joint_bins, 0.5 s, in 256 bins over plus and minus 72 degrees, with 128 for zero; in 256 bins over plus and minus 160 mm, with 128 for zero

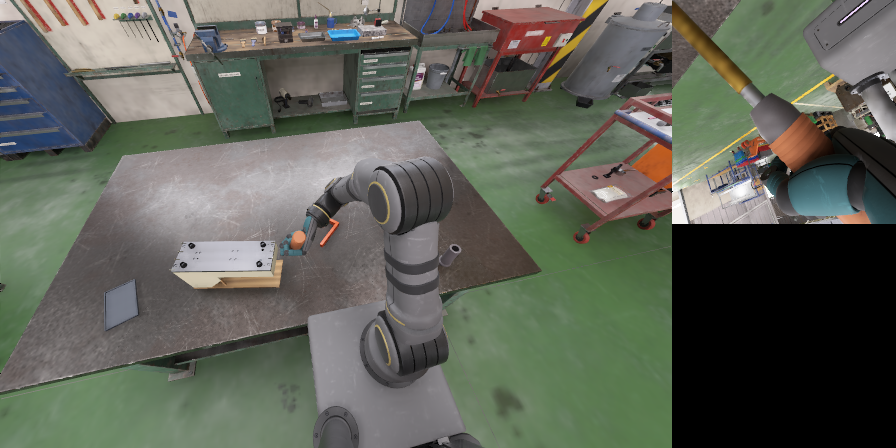R joints -3 23 6 116 57 97 102, 314 235 1072, -10 99 5, -89 -6 -45, 0, tips 30 55 86, 17 30 60, 5 29 59. Torso joints 586. Base. Camera 12 145 1550, 58 -12 -81, -20 -98 0

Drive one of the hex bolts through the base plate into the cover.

124 127 126 122 136 118 164 0 128 128 128 128 128 127 128 128 128 128 128 128 128
